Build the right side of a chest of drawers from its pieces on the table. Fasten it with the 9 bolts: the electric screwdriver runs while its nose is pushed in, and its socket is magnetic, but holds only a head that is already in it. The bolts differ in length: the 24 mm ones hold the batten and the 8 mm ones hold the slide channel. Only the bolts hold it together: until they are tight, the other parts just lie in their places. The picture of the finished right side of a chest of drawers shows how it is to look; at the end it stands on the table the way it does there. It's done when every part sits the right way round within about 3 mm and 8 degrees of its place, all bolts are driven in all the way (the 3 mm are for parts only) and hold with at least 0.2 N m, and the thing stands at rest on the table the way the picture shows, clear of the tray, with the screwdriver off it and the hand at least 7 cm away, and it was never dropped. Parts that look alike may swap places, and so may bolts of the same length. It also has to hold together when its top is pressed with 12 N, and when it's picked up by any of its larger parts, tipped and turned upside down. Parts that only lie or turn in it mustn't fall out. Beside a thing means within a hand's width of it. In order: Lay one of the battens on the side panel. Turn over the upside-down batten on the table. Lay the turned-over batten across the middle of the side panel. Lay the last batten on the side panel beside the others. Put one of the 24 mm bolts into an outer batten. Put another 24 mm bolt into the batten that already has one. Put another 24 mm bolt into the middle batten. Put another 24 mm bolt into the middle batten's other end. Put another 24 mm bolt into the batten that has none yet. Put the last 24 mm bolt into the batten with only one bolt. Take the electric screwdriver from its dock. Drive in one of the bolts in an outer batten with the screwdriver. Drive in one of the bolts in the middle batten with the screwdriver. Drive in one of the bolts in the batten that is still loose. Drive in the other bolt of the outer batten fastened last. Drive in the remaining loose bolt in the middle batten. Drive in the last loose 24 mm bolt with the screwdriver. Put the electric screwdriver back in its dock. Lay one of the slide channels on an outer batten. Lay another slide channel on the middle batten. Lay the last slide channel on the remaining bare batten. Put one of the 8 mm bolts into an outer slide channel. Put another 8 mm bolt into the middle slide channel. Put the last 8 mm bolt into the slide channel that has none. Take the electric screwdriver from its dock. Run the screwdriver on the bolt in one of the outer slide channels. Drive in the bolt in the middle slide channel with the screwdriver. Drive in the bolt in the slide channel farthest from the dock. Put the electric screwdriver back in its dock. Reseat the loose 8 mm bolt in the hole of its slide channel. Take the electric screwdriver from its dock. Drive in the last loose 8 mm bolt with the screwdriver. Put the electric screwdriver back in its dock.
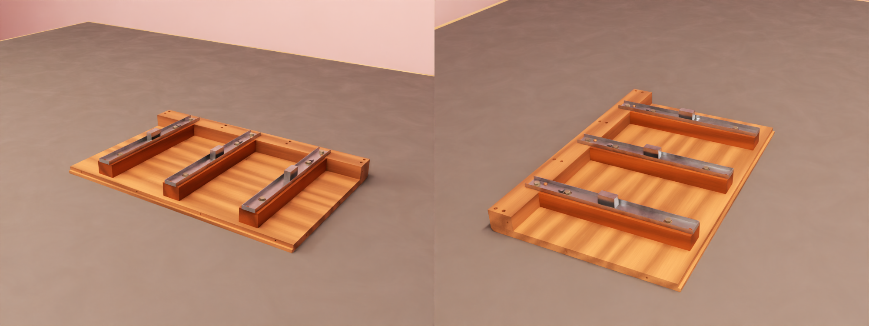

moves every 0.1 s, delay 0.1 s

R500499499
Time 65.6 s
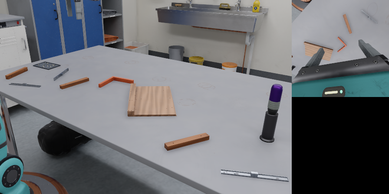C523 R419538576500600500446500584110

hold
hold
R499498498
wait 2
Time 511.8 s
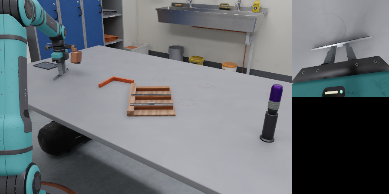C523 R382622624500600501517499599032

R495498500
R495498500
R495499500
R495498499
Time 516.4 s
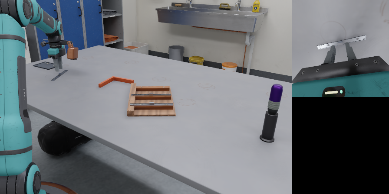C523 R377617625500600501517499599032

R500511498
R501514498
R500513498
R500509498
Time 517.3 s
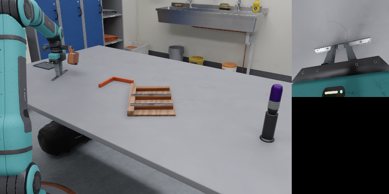C523 R377623625499600500517500599032

hold
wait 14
R499495499
R499491499
R501481498
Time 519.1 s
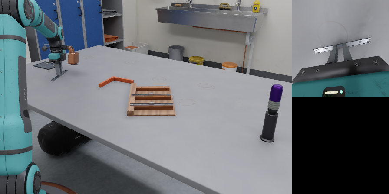C523 R377623625499600500517500599017

R505470497500501500500
R515467492500505500500
R528473485500509500500
R542483478500513500500
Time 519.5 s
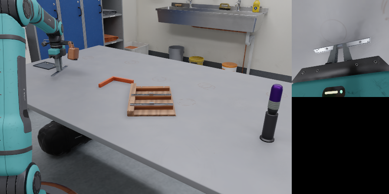C523 R378617624499600500518500598017

R552491473501516499500
R557495471501517499500
R559495470500518499500
R559495470500518500500
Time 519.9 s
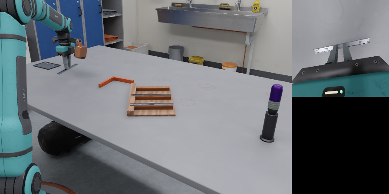C523 R392611617499600501533499594017

R558495470500518500500
R558495470500518499500
R558496470500518499500
R558496471500519499500
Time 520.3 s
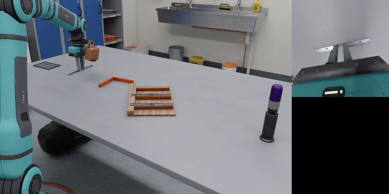C523 R413610607499600502553499585017

R557495471500519500500
R558495471500518500500
R559496472500518499500
R560497472500518499500
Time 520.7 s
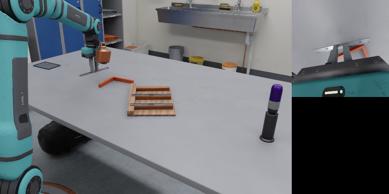C523 R435609595499600502573499569017

R559496472500518499500
R559496472501518500500
R560495471501518500500
R560495471500518500500
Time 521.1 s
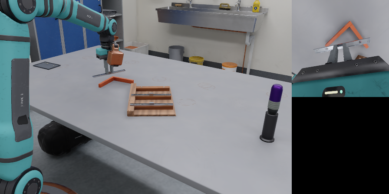C523 R456608586500600503586499551017

R560495470500519499500
R559496470500519499500
R559496470500518500500
R559495470500518500500
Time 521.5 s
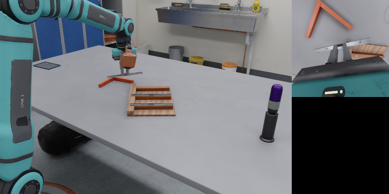C523 R476607576500600504595499531017

R559495471500518500500
R555497473500517500500
R548500476500515500500
R534507483500511500500
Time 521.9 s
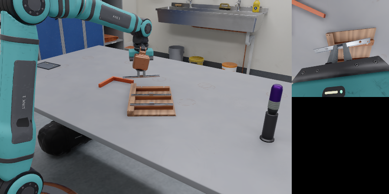C523 R497606566500600504600500510017

R520515490500506499500
R508518495
R502515498
R499508499
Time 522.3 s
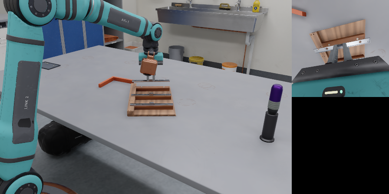C523 R506611561501600504600499500017

R499503499
hold
hold
hold
hold
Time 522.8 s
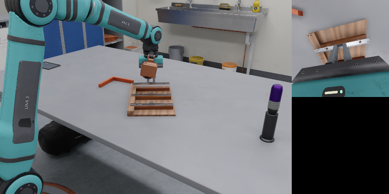C523 R506613561501600504600499500017

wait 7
R499500499
R499504499
R499508499499501501500
R500508499
R500506500
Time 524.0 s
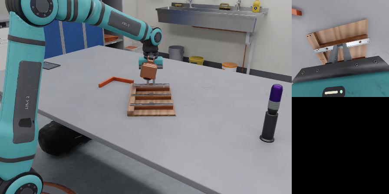C523 R506615561500600503600500499017

R500504499
hold
R500501499
hold
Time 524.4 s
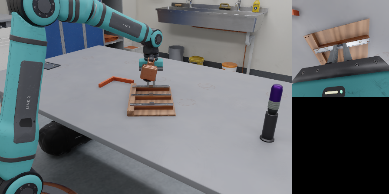C523 R506617561500600503600500499017

R499499499
hold
hold
hold
R500499499
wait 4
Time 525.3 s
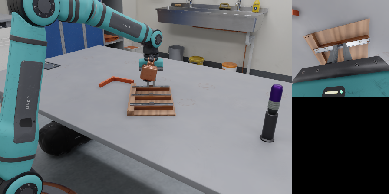C523 R506617561500600503600500499017

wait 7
R499499499500500500515
R499499499500500500513
hold
R500498499
hold
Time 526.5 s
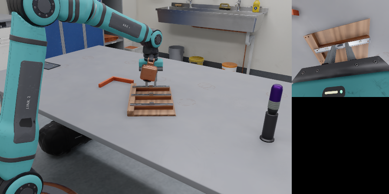C523 R506617561500600503600500499030

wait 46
R500497499
R500493499
R499485499500499500500
R497473500500498500500
R493469504501494501500
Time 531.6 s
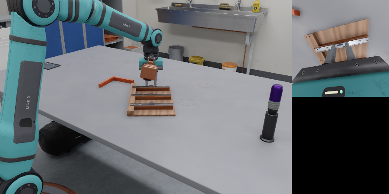C523 R506615561500600503600500499030

R485474509501486502500
R476485516502477504500
R467493523502469505500
R461498528503465506500
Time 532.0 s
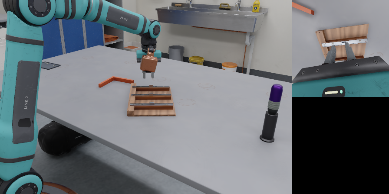C523 R502607564498600503599502514030

R458501530504463506500
R458502530505462506482
R458503530506462506500
R459503531507462506500
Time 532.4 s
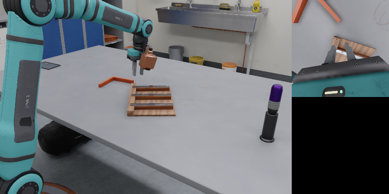C523 R490607573490599504587507550030

R459502531508463506500
R459501531509463506500
R458501531510463505500
R458501531511463505500
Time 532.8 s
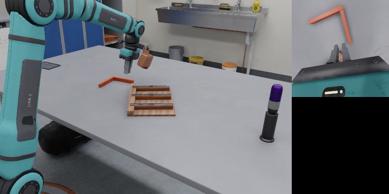C523 R474608586480598505550506587012

R457501531511463505500
R457501532512464505500
R457500533513464505500
R457500534514464505500
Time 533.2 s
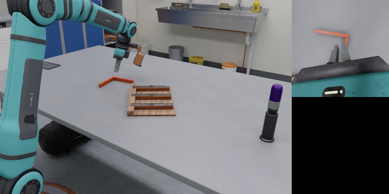C523 R460609597472596506507495600012

R457501532514464505500
R456502532515465505500
R456502532516465505500
R456502532517466505500
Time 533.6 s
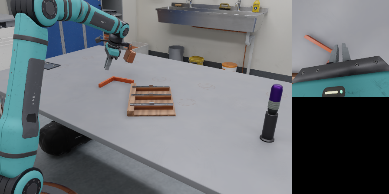C523 R445610609464593507464479591012

R455502532518466505500
R455500530519466504500
R455500529519467504500
R455499529520467504500
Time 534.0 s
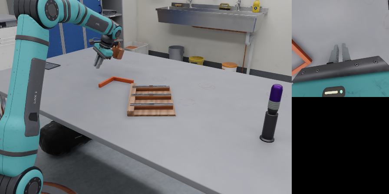C523 R429611621455589509433460562012

R455498529520468504500
R454498530521468504500
R454498530522469504500
R453497530523469504500
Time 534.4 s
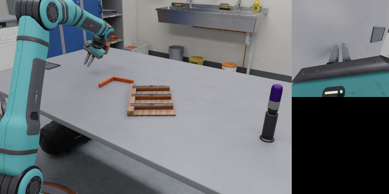C523 R413611632448585509417448520012

R454498529523469503500
R454498528524470503500
R455498527525470503500
R455499527525471504500
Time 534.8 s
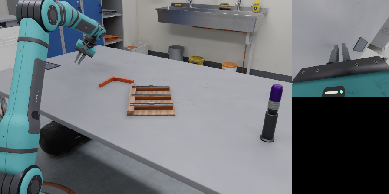C523 R397611643442580511420446474012

R455498527526471503500
R455499527526472503500
R456498527527472503500
R457498527527473503500
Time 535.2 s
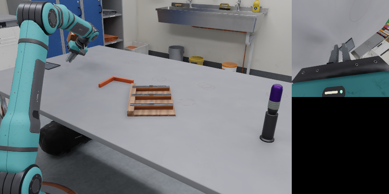C523 R383611651436576512436456437012

R457498527528474503500
R459498524527476503500
R465500520524479502500
R473505514519484502500
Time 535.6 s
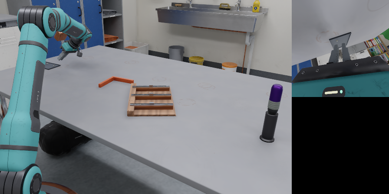C523 R366611662429569514466484407012

R484511508512491501500
R492514503506496501500
R497512500
R499508499
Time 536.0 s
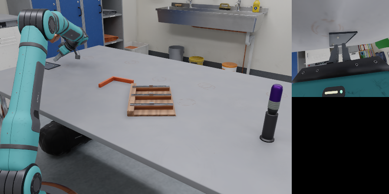C523 R359614666426565515481500402012

hold
hold
hold
hold
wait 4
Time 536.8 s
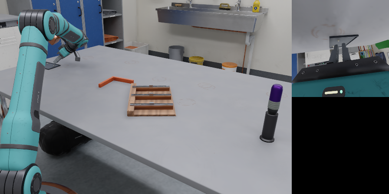C523 R359616666426565515481501402012

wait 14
R498500499500498500500
R497501500500495500500
R496502501500493500500
R495502502500493500500
R495502501500493500500
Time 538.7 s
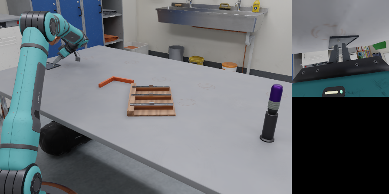C523 R358617667425565511486500401012

R495502501500493500500
R495503501500493500500
R495503501500494500500
R495503500
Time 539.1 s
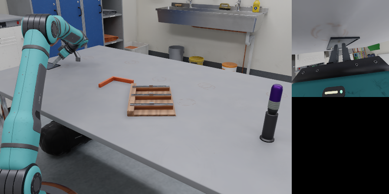C523 R356619667424565504495500400012

R496504500
R497504499
R499503500
R499502500
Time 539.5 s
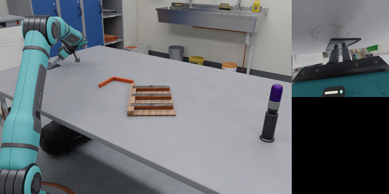C523 R355621668424565503497500400012

R500502500500500500488
hold
hold
hold
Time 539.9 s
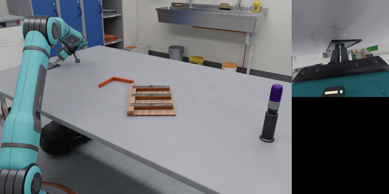C523 R355622668424565502497500400006

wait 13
R500496499
R500491498
R502481496499501500500
R506473492497503499500
R515475482492507497500
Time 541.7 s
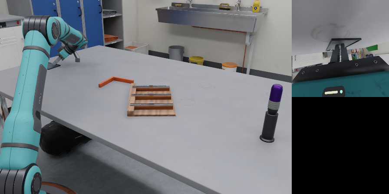C523 R355620668424565502497500400006

R525482471487511495500
R533490459483516494500
R538495452480518493500
R540497449480520493500
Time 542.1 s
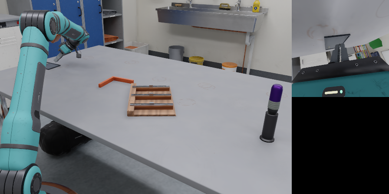C523 R362613660427569502484487402006

R542498450480520492500
R541499450480521492500
R541498450480521492500
R540498450481522492500
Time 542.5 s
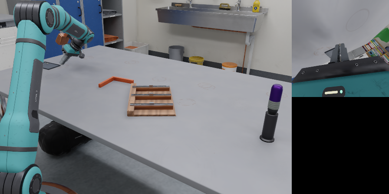C523 R376613643434575502460467415006

R541497450482522492500
R541498450482522492500
R542498450483522492500
R542498451483523492500
